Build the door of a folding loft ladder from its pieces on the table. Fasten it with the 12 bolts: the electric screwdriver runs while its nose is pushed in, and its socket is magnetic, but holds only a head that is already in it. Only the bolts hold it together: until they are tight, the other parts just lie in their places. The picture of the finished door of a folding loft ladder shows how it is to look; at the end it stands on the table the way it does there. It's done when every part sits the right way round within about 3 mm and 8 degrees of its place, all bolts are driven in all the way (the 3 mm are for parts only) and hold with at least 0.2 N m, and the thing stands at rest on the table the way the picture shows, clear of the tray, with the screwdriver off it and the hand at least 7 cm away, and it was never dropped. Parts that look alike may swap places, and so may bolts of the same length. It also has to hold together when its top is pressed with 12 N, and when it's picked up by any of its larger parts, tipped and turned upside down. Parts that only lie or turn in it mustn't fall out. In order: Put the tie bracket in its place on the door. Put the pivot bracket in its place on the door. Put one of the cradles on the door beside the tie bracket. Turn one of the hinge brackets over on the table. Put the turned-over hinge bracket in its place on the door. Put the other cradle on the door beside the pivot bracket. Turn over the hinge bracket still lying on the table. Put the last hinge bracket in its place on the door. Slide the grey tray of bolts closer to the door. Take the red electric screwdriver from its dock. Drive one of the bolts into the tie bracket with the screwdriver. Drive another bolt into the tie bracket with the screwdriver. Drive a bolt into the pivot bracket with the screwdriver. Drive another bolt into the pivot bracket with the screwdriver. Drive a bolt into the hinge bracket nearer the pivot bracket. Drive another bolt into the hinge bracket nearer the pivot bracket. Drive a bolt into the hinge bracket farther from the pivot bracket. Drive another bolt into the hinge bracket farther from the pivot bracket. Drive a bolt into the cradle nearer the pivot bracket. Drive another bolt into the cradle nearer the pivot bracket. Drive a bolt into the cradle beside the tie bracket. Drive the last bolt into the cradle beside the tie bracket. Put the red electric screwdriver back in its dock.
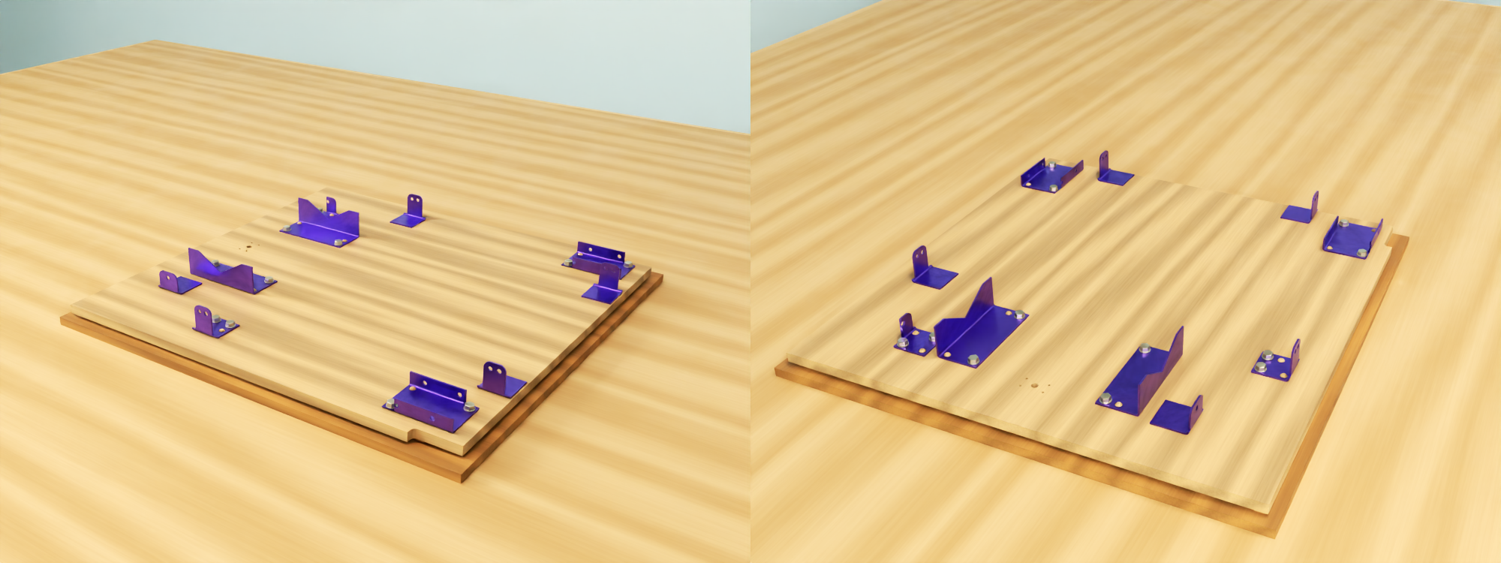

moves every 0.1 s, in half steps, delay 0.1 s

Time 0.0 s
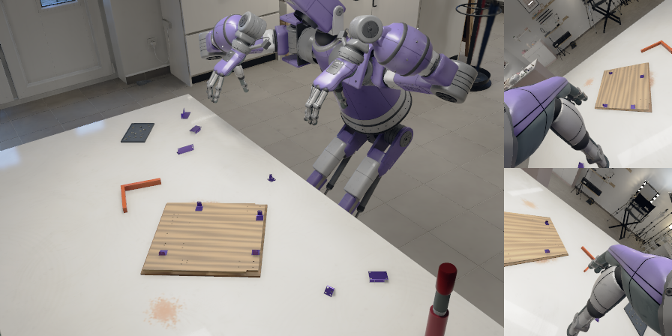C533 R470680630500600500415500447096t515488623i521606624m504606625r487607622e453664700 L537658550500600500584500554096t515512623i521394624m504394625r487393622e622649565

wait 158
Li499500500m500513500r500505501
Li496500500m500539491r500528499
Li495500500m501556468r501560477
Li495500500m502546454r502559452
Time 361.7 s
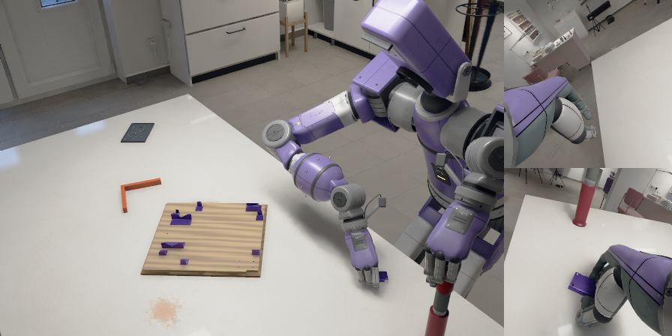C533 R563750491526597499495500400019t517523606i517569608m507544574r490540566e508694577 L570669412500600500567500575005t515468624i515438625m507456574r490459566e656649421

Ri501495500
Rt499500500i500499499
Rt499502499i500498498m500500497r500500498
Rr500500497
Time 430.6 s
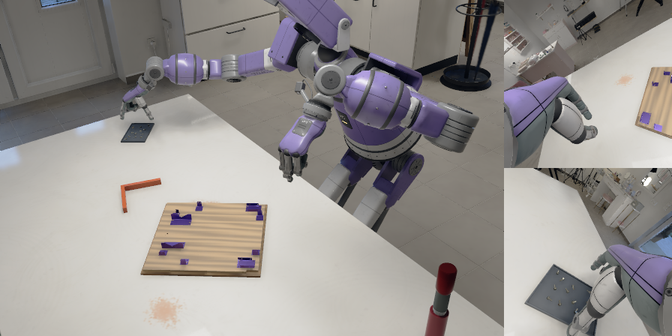C533 R372732699501600500401501513072t515488623i515606623m507544574r490540566e470688703 L513669496500600500569500573005t515468624i515438625m507456574r490459566e600648502

hold
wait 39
R500502500
R498510500
R496522499
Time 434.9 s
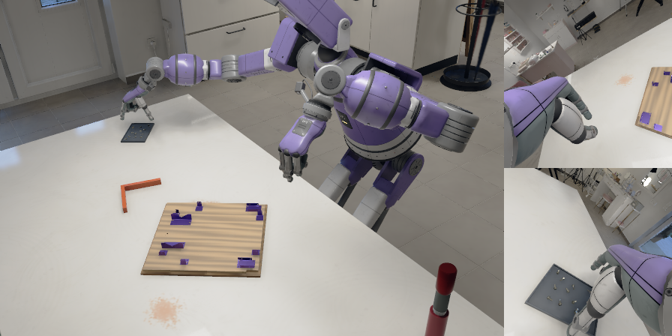C533 R372732699501600500401501513072t515488623i515606623m507544574r490540566e470688703 L513669496500600500569500573005t515468624i515438625m507456574r490459566e600648502

R493534497500498502500
R493540497500496502500
R494544499
R496540499500498500500
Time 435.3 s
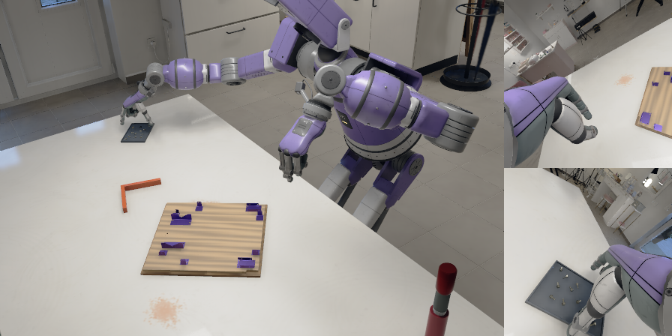C533 R371739698500600500401500512072t515488623i515606623m507544574r490540566e469690701 L513669496500600500569500573005t515468624i515438625m507456574r490459566e600648502

R500530498
R502518500
R500512500
R500506500
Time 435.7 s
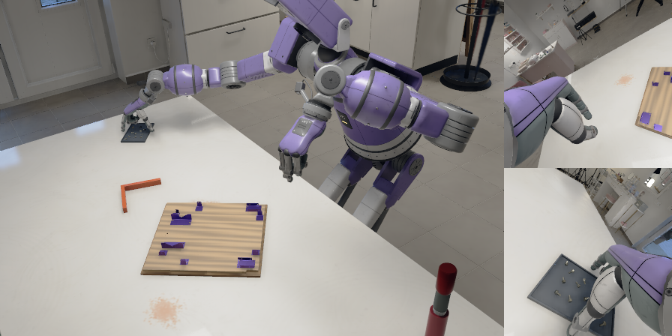C533 R371745698500600500401500511072t515488623i515606623m507544574r490540566e469693698 L513669496500600500569500573005t515468624i515438625m507456574r490459566e600648502

R500502500
hold
hold
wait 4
Rt500503501i500489502
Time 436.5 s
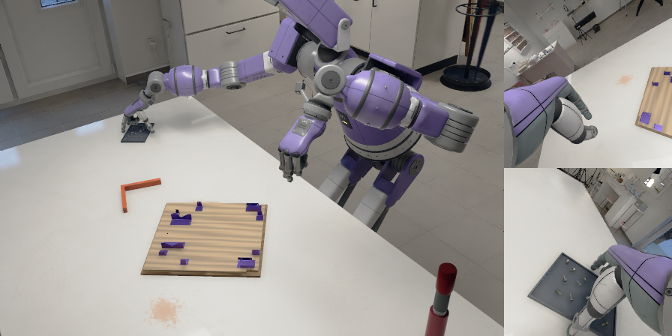C533 R370746698500600500401500511072t515488623i515606623m507544574r490540566e469693698 L513669496500600500569500573005t515468624i515438625m507456574r490459566e600648502

Rt500509501i500488502
Rt500504501i500493502
Rt500505501i500491502m500500499r500500499
Rt500513503i501482503m500500497r500500497
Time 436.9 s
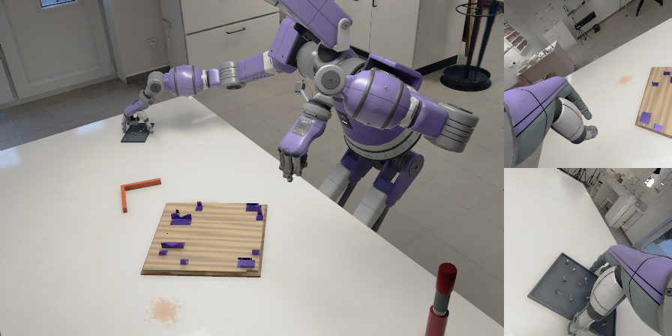C533 R370746698500600500401500511065t515491624i515600625m507544574r490540566e469693698 L513669496500600500569500573005t515468624i515438625m507456574r490459566e600648502

Rt500520504i501476502
Rm500500497r500500497
Rt500521503i501475501m500500497r500500497
Rm500500497
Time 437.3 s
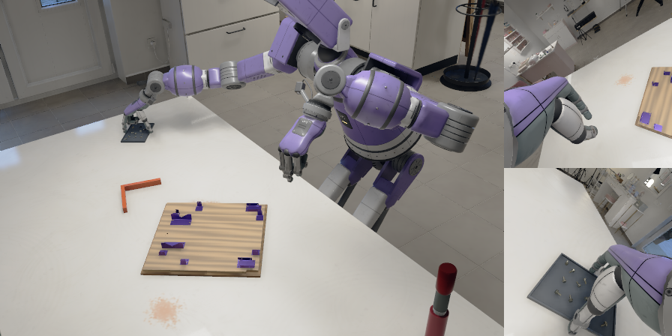C533 R370745698500600500401500511063t515493625i515598625m507544571r490540563e469693698 L513669496500600500569500573005t515468624i515438625m507456574r490459566e600648502

Rm500500497r500500497
Rt501519503i501477501m500500497r500501497
Rt500513502i500484501m500500497
Rt500506501i500491501r500501499
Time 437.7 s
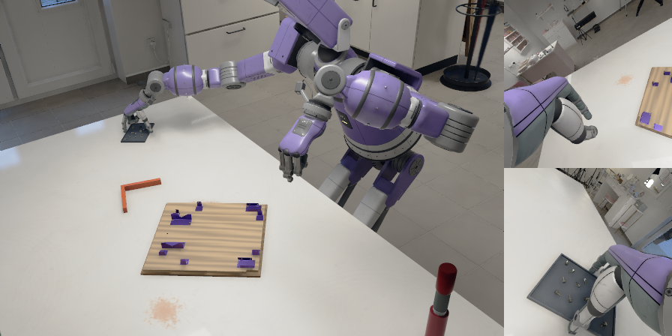C533 R370745698500600500401500511063t515493625i515597625m507544567r490541559e469693698 L513669496500600500569500573005t515468624i515438625m507456574r490459566e600648502

Rm500500501r500501501
Rr500500502
Rt500508502i500489502m500500502
Rt501509503i501487502
Rt501510503i501486502
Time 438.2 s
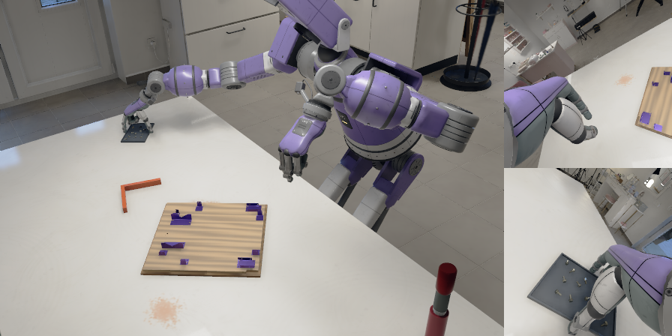C533 R370746698500600500401500511064t515492624i515598625m507544567r490541560e469693698 L513669496500600500569500573005t515468624i515438625m507456574r490459566e600648502

Rt501511503i501485502
Rt500513503i500483502m500500499r500501499
Rt500514503i500482502
Rt500515503i501481502m500500498r500501498
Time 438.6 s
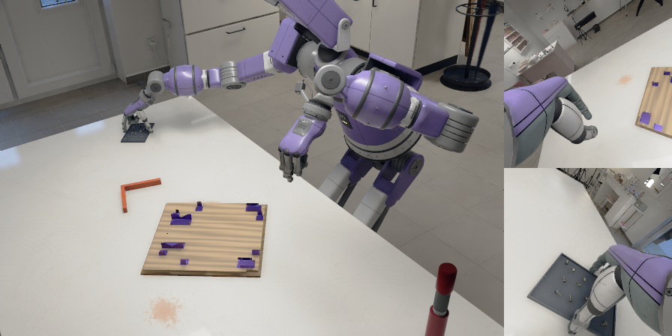C533 R370745698500600500401500511063t515493624i515598625m507544567r490542560e469693698 L513669496500600500569500573005t515468624i515438625m507456574r490459566e600648502

hold
Rt501511502i501485501
Rt500505501i500490501m500500501r500500501
Rm500500502r500499502
hold
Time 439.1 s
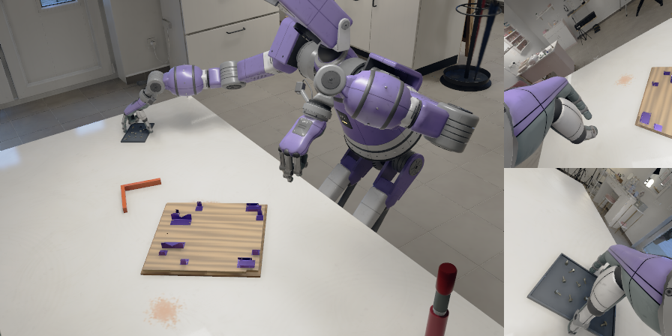C533 R370745698500600500401500511063t515492624i515598625m507544566r490542558e469693698 L513669496500600500569500573005t515468624i515438625m507456574r490459566e600648502

Rt500508502i500489502m500500502r500499502
Rt500509502i500488502r500500501
Rt500510502i500486502
Rt501511502i501485502m500500499r500500499
Rt500512503i501483502
Rt500513503i501482502m500500498r500501498
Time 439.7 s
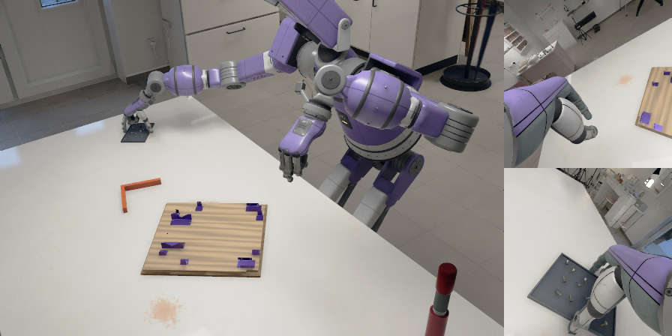C533 R370746698500600500401500511063t515493624i515598625m507544568r490541560e469693698 L513669496500600500569500573005t515468624i515438625m507456574r490459566e600648502

Rt500515503i501481502
Rm500501498
Rt500509502i500487502
Rt500505501i500490501m500500501r500499501
Rm500499502
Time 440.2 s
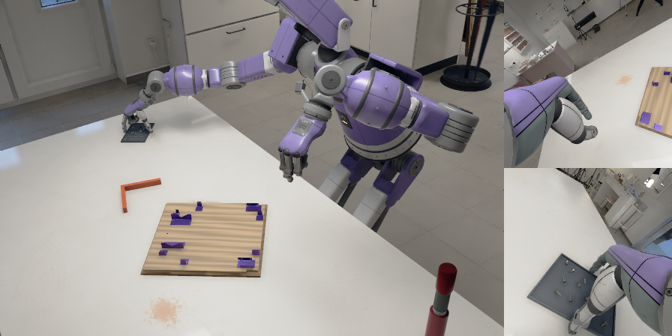C533 R370745698500600500401500511064t515493625i515598625m507545565r490542559e469693698 L513669496500600500569500573005t515468624i515438625m507456574r490459566e600648502

Rm500499503r500499502
Rt500507502
hold
Rt500509502i500488502
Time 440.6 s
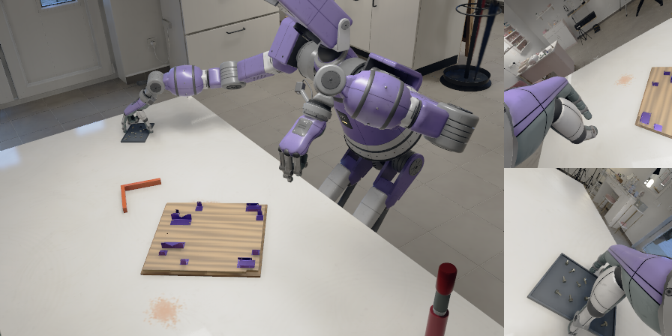C533 R370746698500600500401500511064t515492624i515598625m507544568r490541561e469693698 L513669496500600500569500573005t515468624i515438625m507456574r490459566e600648502

hold
Ri501488502m500500499r500500499
hold
hold
Rt500508502
hold
hold
hold
hold
hold
Rt501508502
hold
hold
Rt500508502
hold
hold
hold
hold
hold
Ri500487502
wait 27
R502504500
R505504497
R509504494
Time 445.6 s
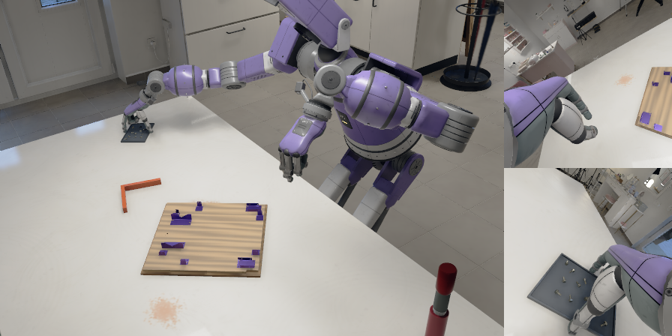C533 R370745698500600500401500511063t515492624i515598625m507544568r490541560e469693698 L513669496500600500569500573005t515468624i515438625m507456574r490459566e600648502

R510506489t501505501i501489501
R512506489t501503501i501487502
R513508487t501504501i501489502m500500501r500500501
R514510489t500504501i501490501
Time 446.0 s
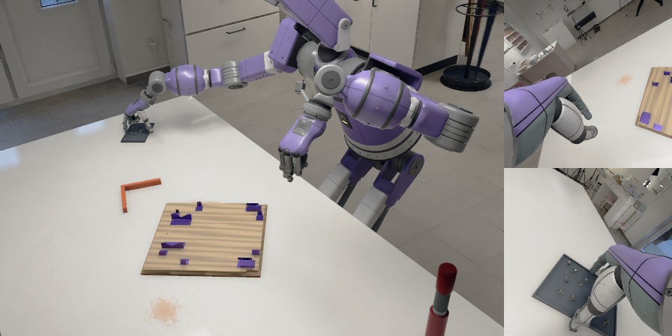C533 R372745697499600500401499511058t515497625i514595625m507544568r490541560e471693700 L513669496500600500569500573005t515468624i515438625m507456574r490459566e600648502

R514510489t500505501i502487502
R512508489t500505501i503484502m500500499r500500499
R498498500500500500500t500505500i503482502r500501499
Rt501505500i503480502m500501498r500501498
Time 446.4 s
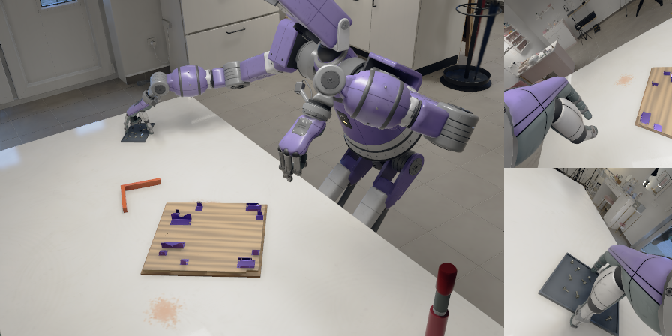C533 R373745696499600500401498511056t515501627i513601624m507544568r490541561e472694702 L513669496500600500569500573005t515468624i515438625m507456574r490459566e600648502

R499502502t500504500i502483502m500501498
Rt500502499i500495500m500500499
Rt500504500i500497500m500500501r500499501
R498496500
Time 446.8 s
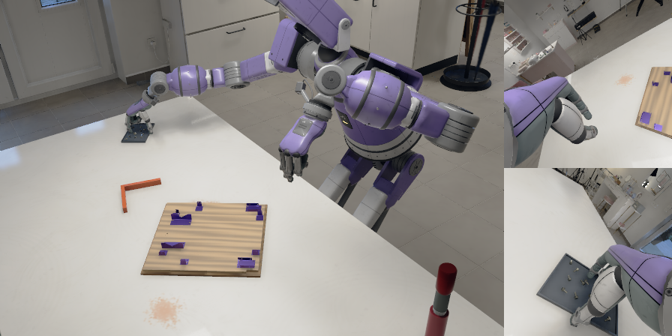C533 R373745696498600500401498511047t515501626i515583626m507544566r490542559e472694702 L513669496500600500569500573005t515468624i515438625m507456574r490459566e600648502

Rt500506500i500496500
hold
R498504500t500500498i500511499m500500506r500499506
hold
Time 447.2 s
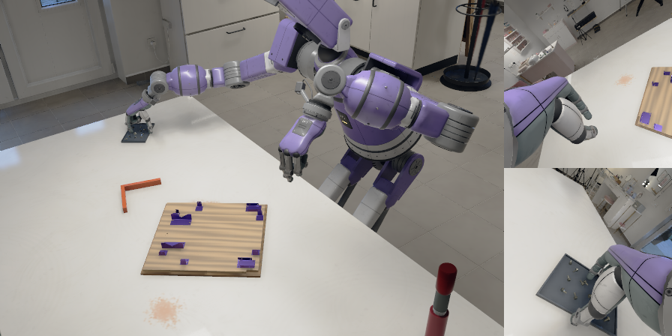C533 R373744696499600500401499511044t515503625i515580626m507544567r490541560e472694702 L513669496500600500569500573005t515468624i515438625m507456574r490459566e600648502

Rm499500505
Rm499499502
hold
hold
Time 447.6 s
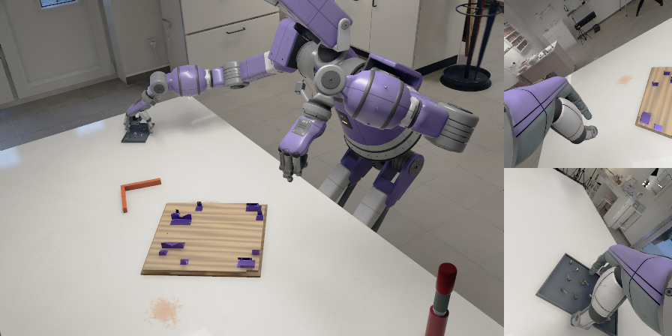C533 R373745696499600500401499511051t515501624i515591625m506543574r490540566e472694701 L513669496500600500569500573005t515468624i515438625m507456574r490459566e600648502

hold
Rt499501501
Rt499502501
hold
hold
R500502500
hold
Rt500503500
hold
hold
hold
hold
Rt501503500
hold
Rt501503501
hold
hold
hold
hold
hold
Rt500503500
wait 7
Rt501504500
R500498500t501500500i500503500
R500494500
R498490500t500498500i499503500
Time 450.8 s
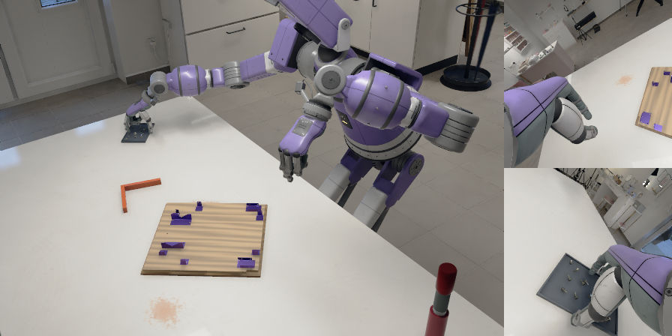C533 R373745696499600500401499511050t515502624i515592625m506543574r490540566e472694701 L513669496500600500569500573005t515468624i515438625m507456574r490459566e600648502

R496486501t500491500i500507500
R494486501500498498500t500486499i500511499
R495492505499498496500
R494498508499498496500
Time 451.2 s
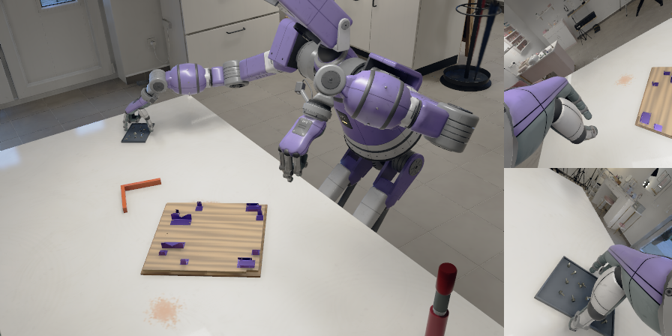C533 R372742696499600500401499511064t515493624i515601625m506543574r490540566e471693701 L513669496500600500569500573005t515468624i515438625m507456574r490459566e600648502

R494502508499498494500
R493506506
R493510504499500496500
R497514503
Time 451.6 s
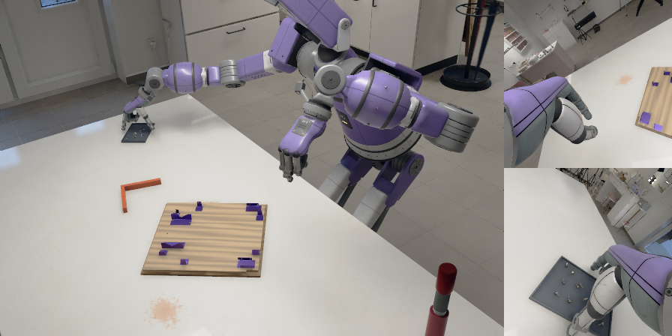C533 R371742698503600499400503509071t515488623i515605624m506543574r490540566e468691699 L513669496500600500569500573005t515468624i515438625m507456574r490459566e600648502

R499516502
R500516502502500500500
R500512500
R500508500
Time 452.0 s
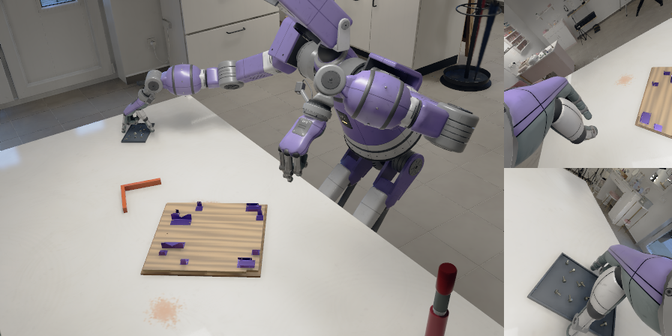C533 R371746698504600499401504510071t515488623i515605624m506543574r490540566e467692696 L513669496500600500569500573005t515468624i515438625m507456574r490459566e600648502

hold
hold
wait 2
Ri500501500
hold
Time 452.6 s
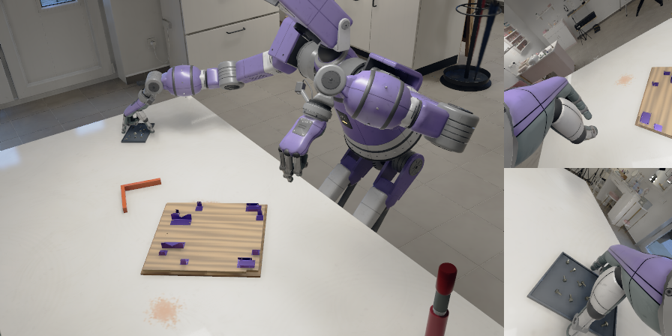C533 R370746698503600500400503509071t516488623i515605624m506543574r490540566e467692696 L513669496500600500569500573005t515468624i515438625m507456574r490459566e600648502

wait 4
R500502500
Rt499509501i500495501
hold
Rt500506501i500495501
Rt500502501i500495501
Ri500496500
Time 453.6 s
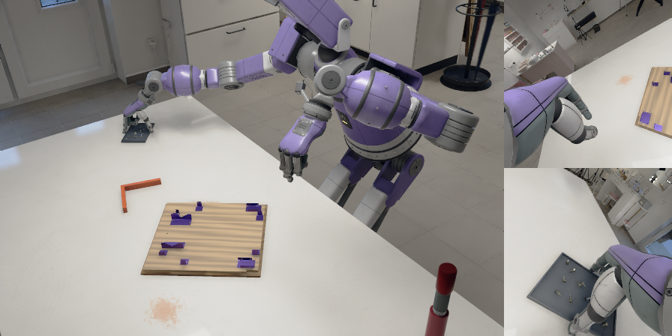C533 R370746698503600500401503509066t515492623i515601625m506543574r490540566e467692696 L513669496500600500569500573005t515468624i515438625m507456574r490459566e600648502

Rt500511502i500496501
Rt500513502i500496501m501500499r500500499
R502504500m501500498r500500498
Ri500496501
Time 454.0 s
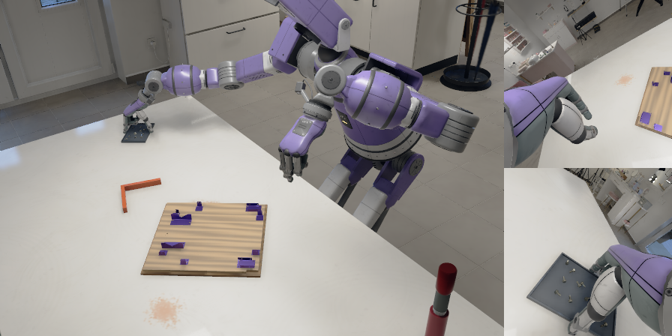C533 R370746698503600500401503510064t515492624i515599626m506543573r490540565e467692696 L513669496500600500569500573005t515468624i515438625m507456574r490459566e600648502

Ri500495501m500500498
R502502500
Rr500501499
R500504500
hold
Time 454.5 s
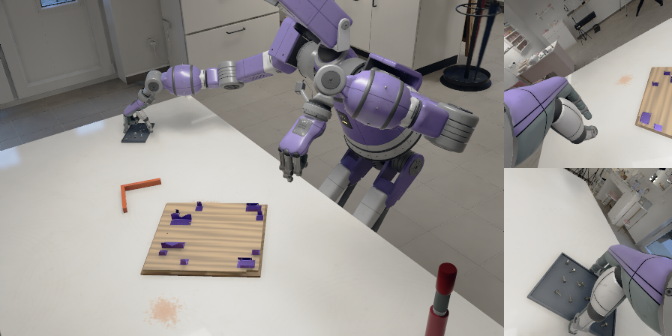C533 R370746698503600500401503510063t515493624i515599626m506543571r490541563e467692697 L513669496500600500569500573005t515468624i515438625m507456574r490459566e600648502

hold
Re499512488
hold
hold
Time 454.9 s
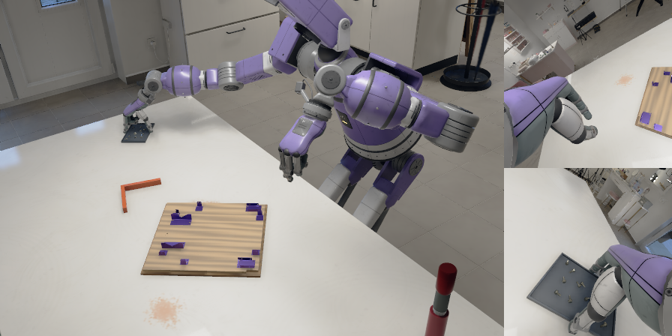C533 R370746698504600499401504509063t515493624i515598626m506543571r490541563e467692695 L513669496500600500569500573005t515468624i515438625m507456574r490459566e600647502

hold
hold
hold
hold
hold
hold
hold
hold
hold
hold
Rt501510502
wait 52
Rt500510502
hold
hold
hold
hold
hold
hold
hold
hold
R504504499
R508506498500500502500
R512504497499502502500
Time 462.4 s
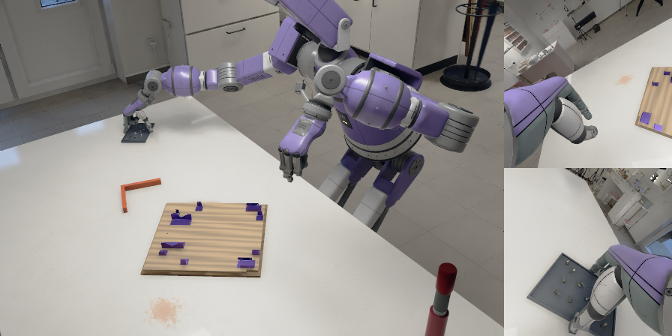C533 R371746698504600500401504510063t515493624i515599626m506543571r490541563e467693695 L513669496500600500569500573005t515468624i515438625m507456574r490459566e600647502

R514504499500504502500t501508501
R518504498500506500500i501492502
R521504495500506500500t502504501i500490503
R525504494500506500500
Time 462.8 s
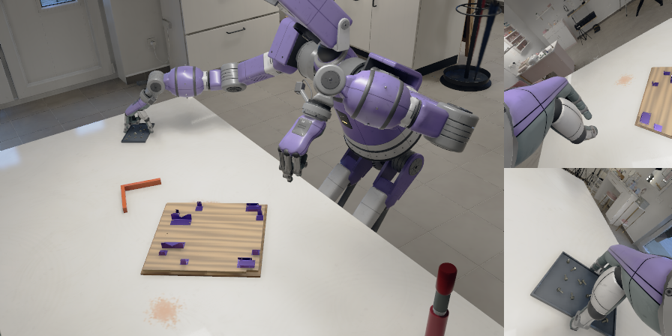C533 R372745698502600500401502512061t514498625i515603624m506543571r490541563e470695698 L513669496500600500569500573005t515468624i515438625m507456574r490459566e600647502

R525504494500506498500
R518504496500504498500
Ri500486504
hold
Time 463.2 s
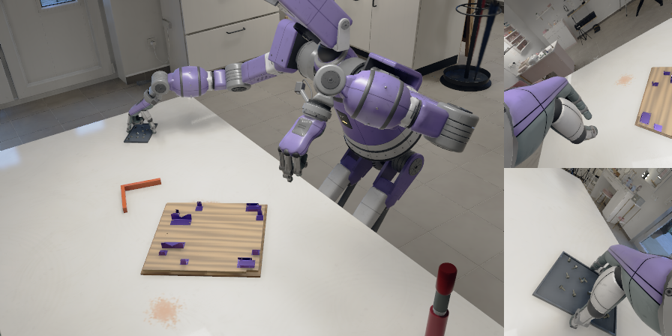C533 R376745697502600500401502516060t515499625i515606624m506543571r490541563e473696701 L513669496500600500569500573005t515468624i515438625m507456574r490459566e600647502

hold
Re503510495
hold
Rt500501500i500486504
Rt499504500i500490503
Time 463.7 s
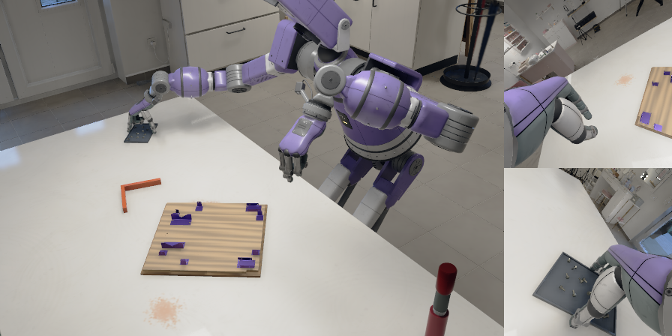C533 R376745697501600500401501516059t516500626i515604624m506543571r490541563e474698701 L513669496500600500569500573005t515468624i515438625m507456574r490459566e600648502

Rt500505501i501493502
Rt500505500i501493501m500500499r500500499
R504506501t500506501i501492502
Rt500507500i501491502
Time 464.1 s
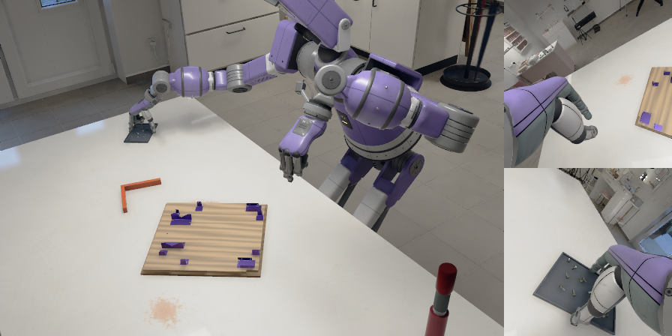C533 R376745697501600500401501516053t515503626i515598626m506543571r490541562e474698701 L513669496499600500569500573005t515468624i515438625m507456574r490459566e600648502

Rt500507500i500489502m500500499r500500499
hold
Rt500499500i500496501
Rr500500501
Rt500498500i500496501m500500501
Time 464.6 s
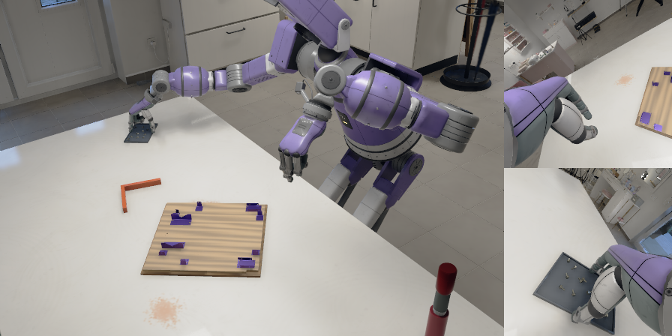C533 R376744697501600500401501516051t515505626i515598626m506543569r490541561e474697701 L513669496500600500569500573005t515468624i515438625m507456574r490459566e600648502

R502508500
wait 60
R504506499
R508502498
R512500499
R516504498t500501500
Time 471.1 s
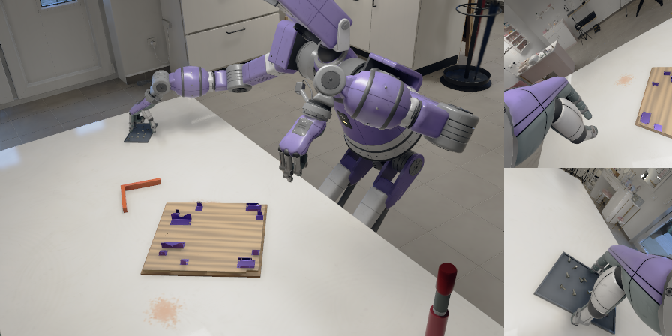C533 R377744697501600500401501516053t515503626i515599626m506543570r490541562e474698702 L513669496500600500569500573005t515468624i515438625m507456574r490459566e600648502

R520502497t500502500i500496501
R496498501500500500500t500503500i500496501
Rt500504500i500494501m500500499r500500499
R492500500t500505500i500494501
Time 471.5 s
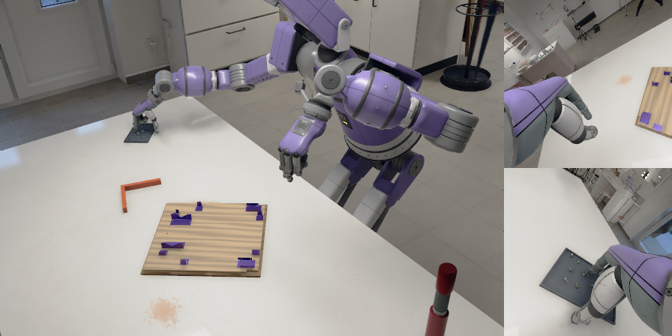C533 R379745697502600500401502516048t515505626i515593627m506543570r490541562e476698703 L513669496500600500569500573005t515468624i515438625m507456574r490459566e600648502

Rt500506500i500495500
Rt501506500i501494500m500501499
R500496500t501506500i501493500r500500499
Rt500504499i500496499m500500499
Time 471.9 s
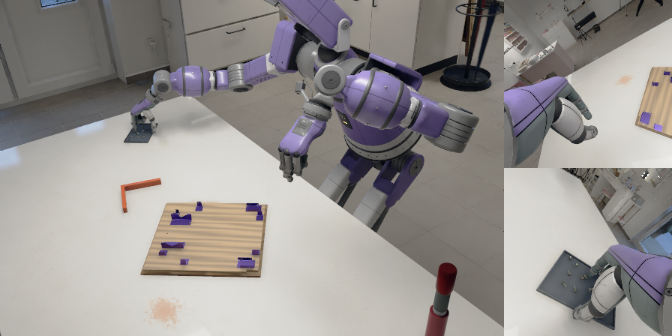C533 R378744696502600500401502516039t515511626i515586628m506543569r490541561e475698703 L513669496500600500569500573005t515468624i515438625m507456574r490459566e600648502

R500502500t499486499i499511498m500500502r500500502
Rt499484499m500500505r500499505
Ri500511498m500500505r500499505
hold
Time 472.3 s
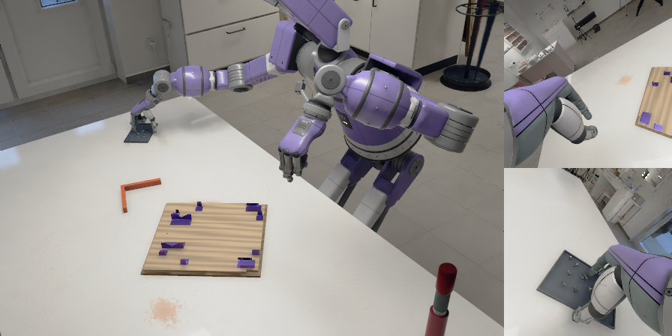C533 R378744697502600500401502516050t515503625i515592626m506544571r490541563e475698703 L513669496500600500569500573005t515468624i515438625m507456574r490459566e600648502

hold
hold
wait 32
R500494500
R498488500t500495500i500505500
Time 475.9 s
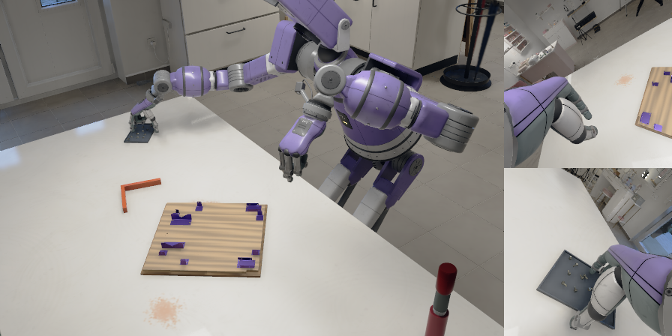C533 R378744696502600500401502516056t515498625i515595625m506544574r490540566e475698703 L513669496500600500569500573005t515468624i515438625m507456574r490459566e600648502

R496480499496498499500t500490499i500510499
R491478498493498497500
R485480495488496494500
R482486494487496495500
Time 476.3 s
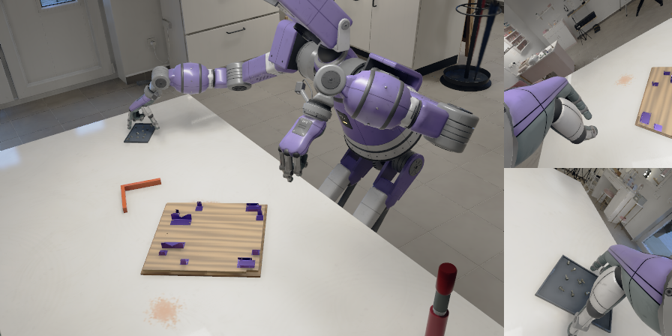C533 R377740696503600496401504515070t515489623i515605624m506544574r490540566e474696702 L513669496500600500569500573005t515468624i515438625m507456574r490459566e600648502

R484490493487496497500t500499500
R491494496491496498500
hold
hold
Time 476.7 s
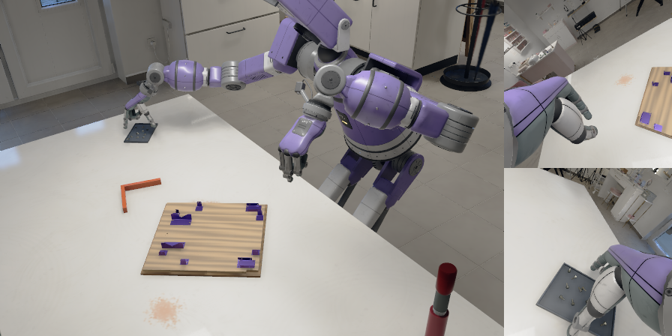C533 R374738695506599488401508511072t515488623i515605624m506544574r490540566e469694699 L513669496500600500569500573005t515468624i515438625m507456574r490459566e600648502

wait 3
Ri501501500m500500502
Ri502501500m499501516r500499508
Ri504500501m498515537r499505532
Ri505500501m498547547r498535553
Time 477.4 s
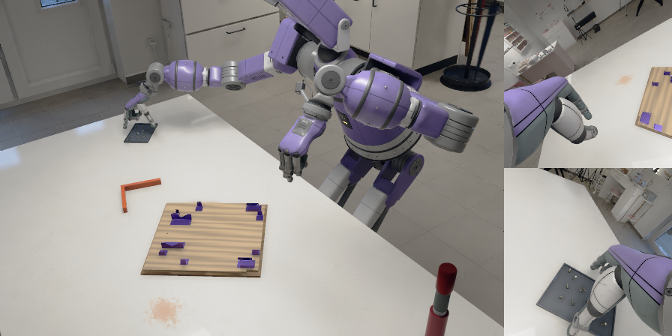C533 R374738695506599488401507511072t515488623i516606624m506543584r490539571e469693699 L513669496500600500569500573005t515468624i515438625m507456574r490459566e600648502

Rm499559533r497564545
Rm500540513r499560522
Rm500521501r500530503
Rm500509500r500512498
